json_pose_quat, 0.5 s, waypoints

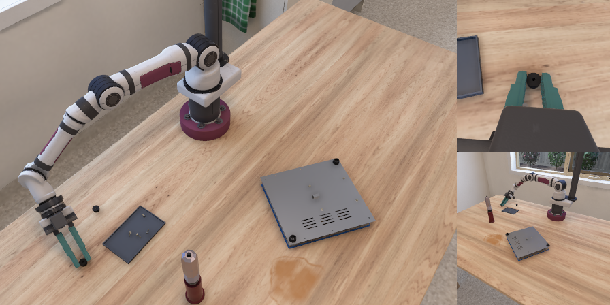R 79 -582 16, 76 -20 -61, -26 -97 0, 18. Camera 638 -694 986, -39 50 -77, 78 62 1
{"arm": {"position": [0.079, -0.582, 0.016], "rotation": [0.057, 0.890, -0.117, 0.436], "gripper": 0.018}}

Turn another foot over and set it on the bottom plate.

{"arm": {"position": [0.117, -0.545, 0.049], "rotation": [0.031, 0.944, -0.044, 0.325], "gripper": 0.000}}
